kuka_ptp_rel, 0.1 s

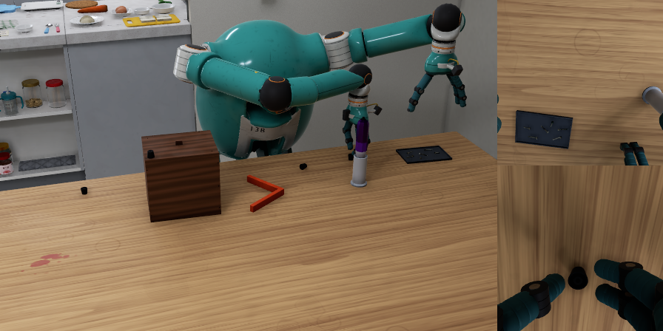R joints 122 -3 -76 85 -93 89 -75, 274 228 800, -1 -1 -100, 99 14 -1, 24, tips 0 -21 145, 12 20 147, -12 20 147. L joints 123 92 -70 97 -72 106 -54, 491 361 1013, 0 1 -100, 0 -100 -1, 126, tips 0 75 145, 12 -74 147, -12 -74 147. Torso joints 358. Base. Camera 1937 -558 1650, -86 23 -45, 26 96 -1

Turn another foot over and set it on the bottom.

R: PTP_REL {A1 -0.30, A2 0.01, A3 -0.31, A4 0.32, A5 -0.25, A6 -0.23, A7 0.25}
R: GRIP(24.1)
